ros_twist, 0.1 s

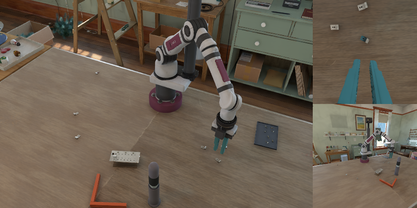R 270 357 869, 1 -1 -100, 16 99 -1, 17. Camera 989 457 1718, -66 -34 -67, -45 89 -1

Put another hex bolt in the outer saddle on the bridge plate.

twist: {linear: {x: -0.191, y: 0.152, z: -0.014}, angular: {x: -0.02, y: 0.07, z: 0.60}}
gripper: {position: 0.017}
